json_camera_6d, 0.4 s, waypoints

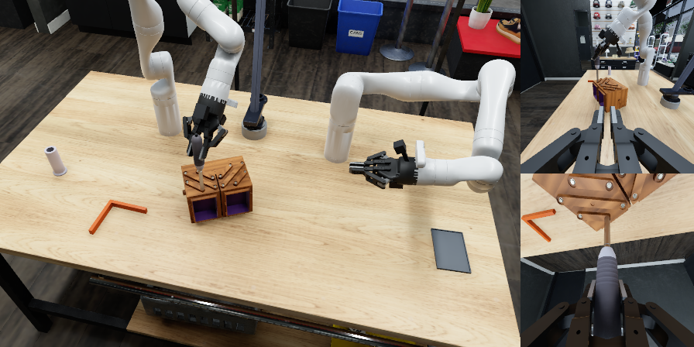R -170 -65 1128, -30 95 9, 90 32 -30, 29. L 268 -15 1126, -97 -6 24, 22 -69 69, 8. Camera 1046, 1 -71 -70
{"right": {"position": [-0.170, -0.065, 1.128], "rotation": [0.317, 0.011, 0.949, 0.899, 0.315, -0.304], "gripper": 0.029}, "left": {"position": [0.268, -0.015, 1.126], "rotation": [-0.124, -0.723, -0.679, 0.216, -0.688, 0.693], "gripper": 0.008}}

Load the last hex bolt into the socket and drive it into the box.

{"right": {"position": [-0.181, -0.095, 1.106], "rotation": [0.356, 0.001, 0.935, 0.879, 0.338, -0.335], "gripper": 0.000}, "left": {"position": [0.268, -0.015, 1.126], "rotation": [-0.125, -0.722, -0.680, 0.216, -0.689, 0.692], "gripper": 0.009}}
